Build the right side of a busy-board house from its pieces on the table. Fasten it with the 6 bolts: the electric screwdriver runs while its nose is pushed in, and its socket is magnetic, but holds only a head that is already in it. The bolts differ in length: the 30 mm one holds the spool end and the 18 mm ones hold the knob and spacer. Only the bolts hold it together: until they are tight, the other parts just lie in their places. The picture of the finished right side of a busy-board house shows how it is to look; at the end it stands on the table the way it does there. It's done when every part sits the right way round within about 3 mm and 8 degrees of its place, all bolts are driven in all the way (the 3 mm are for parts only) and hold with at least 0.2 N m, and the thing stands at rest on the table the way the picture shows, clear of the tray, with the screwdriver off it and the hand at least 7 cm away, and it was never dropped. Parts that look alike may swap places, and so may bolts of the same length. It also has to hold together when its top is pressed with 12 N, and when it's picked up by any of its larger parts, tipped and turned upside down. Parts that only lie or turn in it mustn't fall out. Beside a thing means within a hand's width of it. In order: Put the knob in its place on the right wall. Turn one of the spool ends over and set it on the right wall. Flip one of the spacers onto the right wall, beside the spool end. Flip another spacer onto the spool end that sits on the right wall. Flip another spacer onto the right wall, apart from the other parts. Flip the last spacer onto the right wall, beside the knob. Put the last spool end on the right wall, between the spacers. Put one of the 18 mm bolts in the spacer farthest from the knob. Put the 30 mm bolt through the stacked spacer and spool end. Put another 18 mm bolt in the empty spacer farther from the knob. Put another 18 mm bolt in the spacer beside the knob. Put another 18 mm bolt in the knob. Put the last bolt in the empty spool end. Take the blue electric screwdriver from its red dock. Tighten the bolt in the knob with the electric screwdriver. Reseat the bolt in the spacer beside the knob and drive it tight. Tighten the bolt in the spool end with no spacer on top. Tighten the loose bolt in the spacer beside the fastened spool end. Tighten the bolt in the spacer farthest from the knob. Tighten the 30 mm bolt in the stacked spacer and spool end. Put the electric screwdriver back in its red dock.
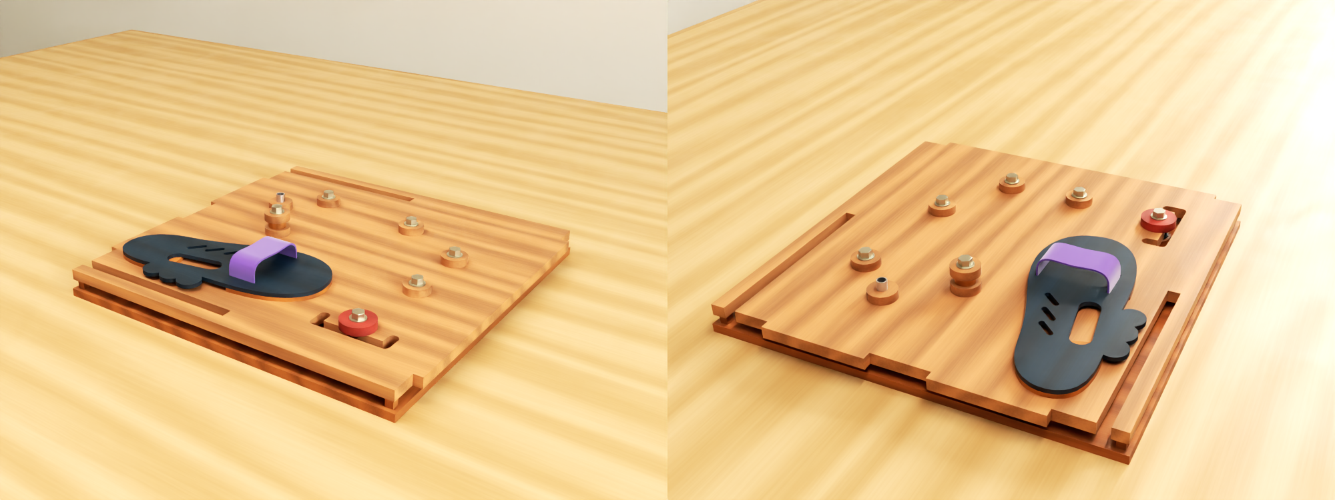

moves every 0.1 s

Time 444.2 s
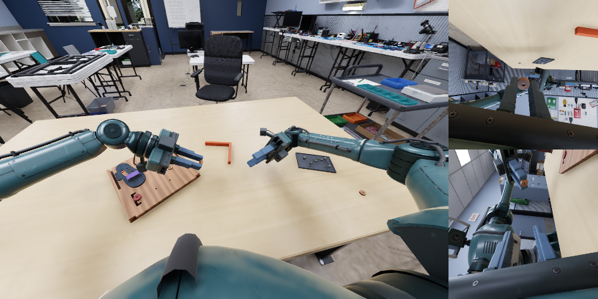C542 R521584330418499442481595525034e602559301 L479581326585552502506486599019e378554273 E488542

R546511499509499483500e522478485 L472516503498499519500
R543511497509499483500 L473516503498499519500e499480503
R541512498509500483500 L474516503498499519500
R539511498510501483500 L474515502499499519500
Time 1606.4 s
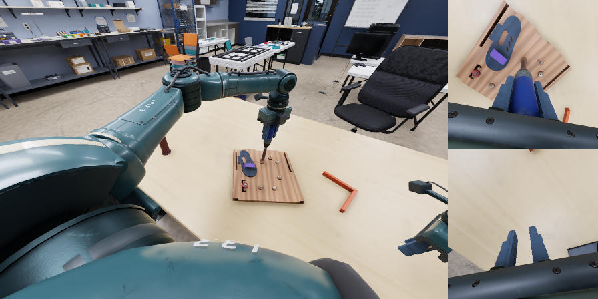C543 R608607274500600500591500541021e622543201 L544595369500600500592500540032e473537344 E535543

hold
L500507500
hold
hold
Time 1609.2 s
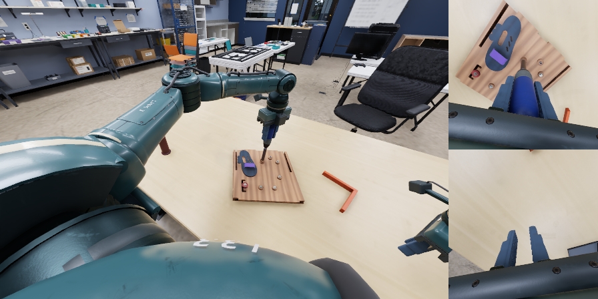C543 R608607274500600500591500541021e622543201 L543595369501600500592499540032e473537344 E535543

hold
hold
hold
hold
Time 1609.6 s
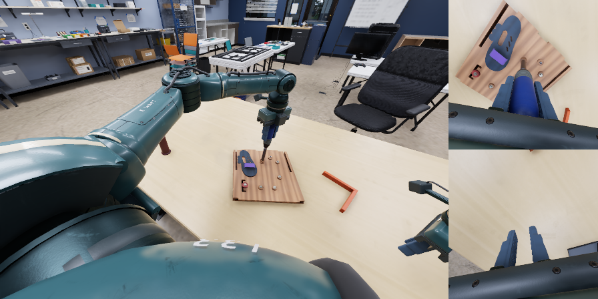C543 R608607274500600500591500541021e622543201 L543595369501600500592499540032e473537344 E535543

hold
hold
hold
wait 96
L500505500
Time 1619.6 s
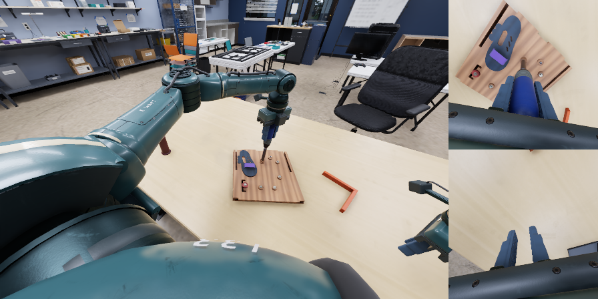C543 R608607274500600500591500541021e622543201 L543595369501600500592499540032e473537344 E535543

L499497500
L496488501
L482481504500499500500
L464475507500497501500
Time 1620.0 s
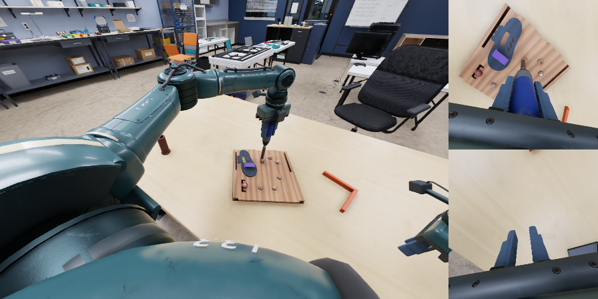C543 R608608274500600500591500541021e621543200 L540591369501600500592499540032e468535344 E535543

L453479508500496500500
L448486509500495500500e452493502
R500500500 L448489509499494500500
L449489510499494500500
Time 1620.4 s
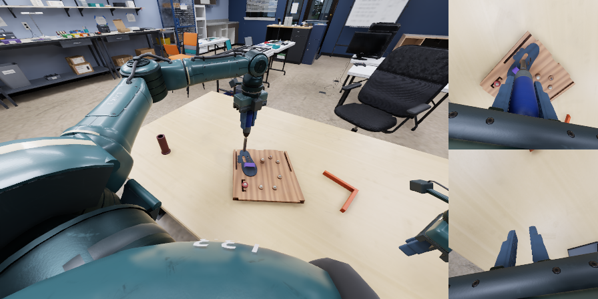C543 R608607274500600500591500541021e622543200 L519583374501600500588499547032e448532346 E535543

L449489511500493501500
L448490511500493501500e460497492
L449490510500493500500
L448491509500492500500
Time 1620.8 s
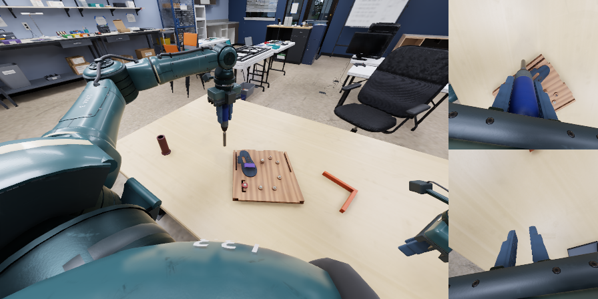C543 R608608274500600500591500541021e622543201 L497580379501600500583499556032e431532343 E535543

L448492509500491500500
L448491509500492501500
L448490510500492501500
L448490510500492500500
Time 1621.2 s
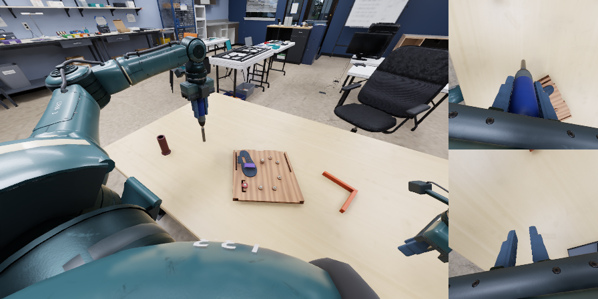C543 R608608274500600500591500541021e622543201 L474576384501600500575499566032e416534337 E535543

L448491510500492500500
L448492510500492500500
L450492509500493500500
L450491509500494501500
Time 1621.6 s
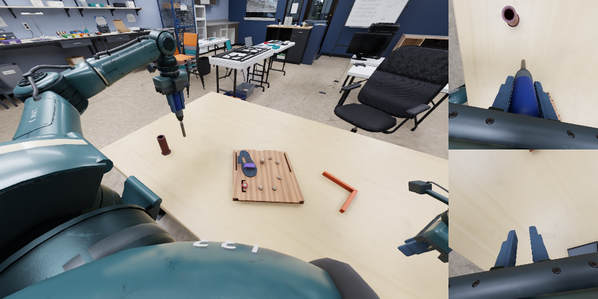C543 R608608274500600500591500541021e622543200 L451573389501600500567499574032e406535331 E535543

L449491510501494501500
L448493510500494500500
L453498509500496500500
L463505507500497501500
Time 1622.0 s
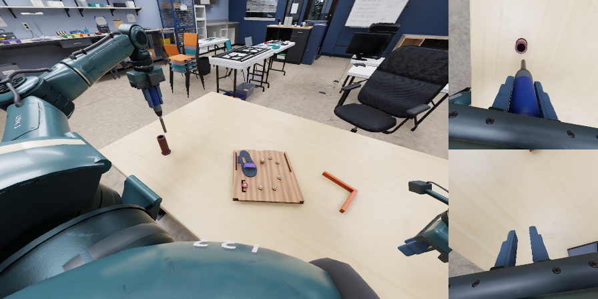C543 R608608274500600500591500541021e622543201 L430570393501600500561499579032e401536327 E535543

L478510505
L492512502
L499508500
L500502500
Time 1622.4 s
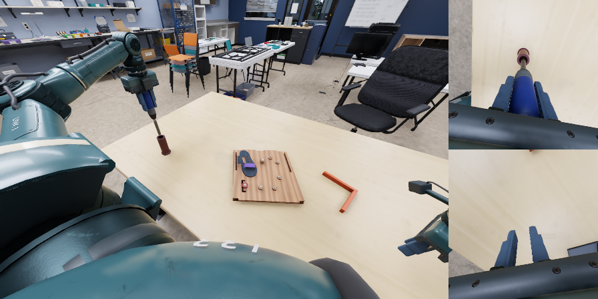C543 R608608274500600500591500541021e622543200 L424575395500600500560500580032e399537326 E535543

hold
hold
hold
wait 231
L501503500
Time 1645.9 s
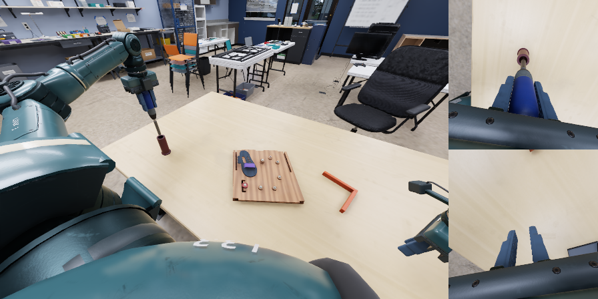C543 R608608274500600500591500541021e622543201 L424575395500600501560500580032e399537326 E535543

L501510499
L501519499
L500526500
L499529501
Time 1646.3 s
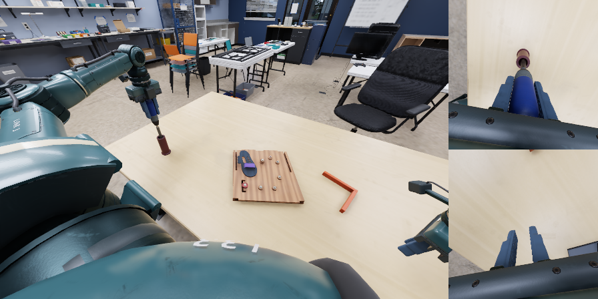C543 R608608274500600500591500541021e622543201 L424585395500600500560500580032e398538325 E535543

L499529500
L500529500
L500529500
L500526500
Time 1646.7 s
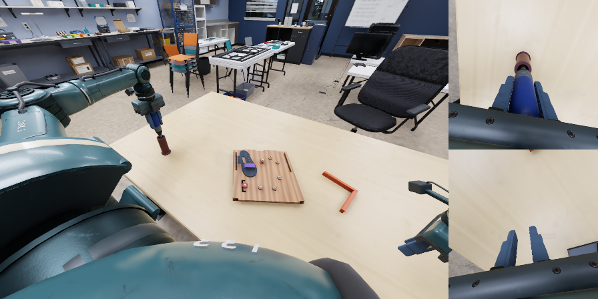C543 R608608274500600500591500541021e622543201 L424596395500600500560500580032e398540324 E535543

L500518499
L500511499
L500505500
hold
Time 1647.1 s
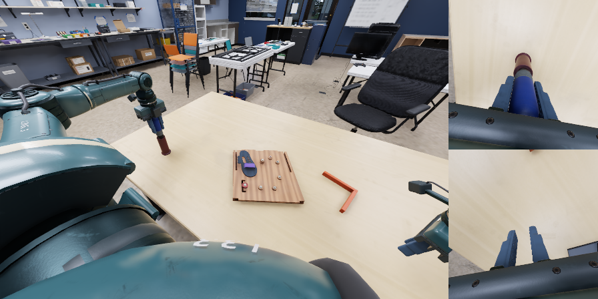C543 R608608274500600500591500541021e622543201 L424602395500600500560500580032e398541324 E535543

L500500499
hold
hold
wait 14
L500500500500500499528
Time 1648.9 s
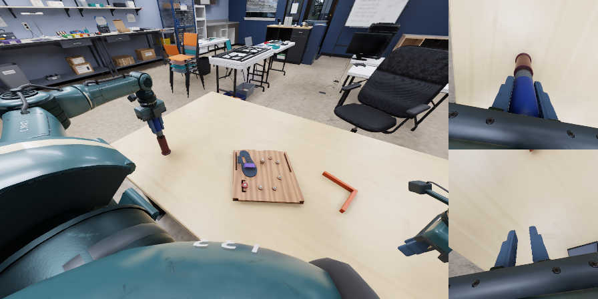C543 R608608274500600500591500541021e622543201 L424603395500600501560500580032e398541324 E535543

hold
hold
hold
hold
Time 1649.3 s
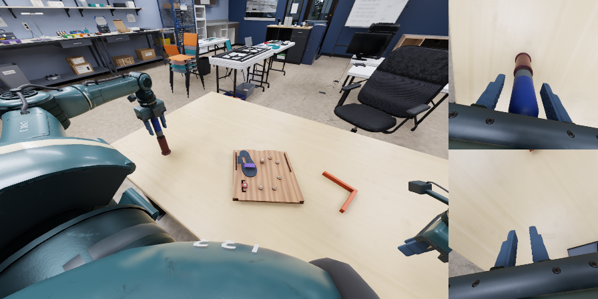C543 R608608274500600500591500541021e622543201 L424603395501600501560499580060e398541324 E535543

hold
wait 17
L500495500
L500487500
L500475500
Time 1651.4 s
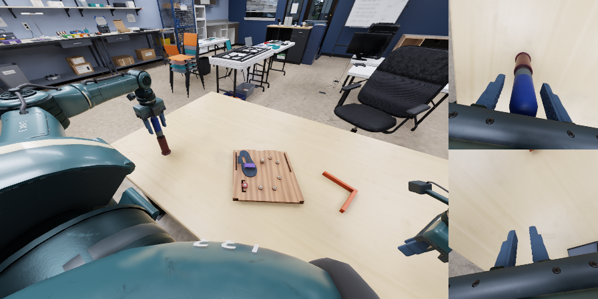C543 R608608274500600500591500541021e622543201 L424601395501600501560499580060e398541324 E535543

L501462501
L501457501
L499461500
L498469499
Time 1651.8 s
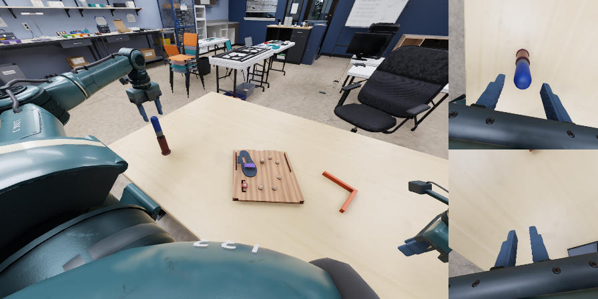C543 R608608274500600500591500541021e622543201 L423583395501600501560499580060e398539325 E535543

L499478499
L500487500
L501495500
hold
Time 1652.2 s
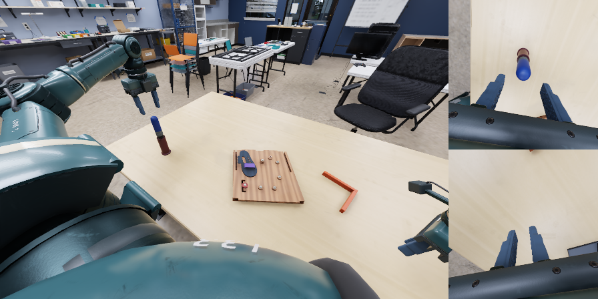C543 R608608274500600500591500541021e622543201 L423577395501600501560499580060e399538325 E535543

L500500500
hold
hold
hold
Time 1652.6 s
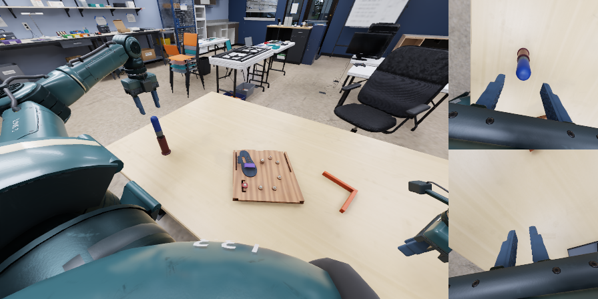C543 R608608274500600500591500541021e622543201 L423577395501600501560499580060e399538325 E535543

hold
hold
hold
hold
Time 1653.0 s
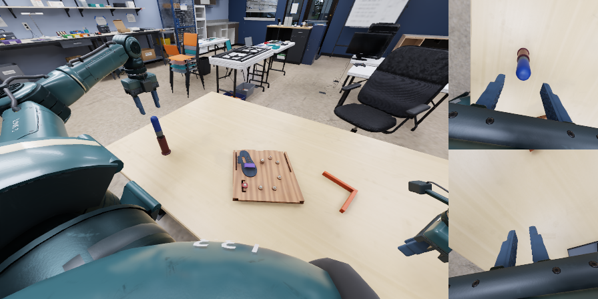C543 R608608274500600500591500541021e622543201 L423577395501600501560499580060e399538325 E535543

done
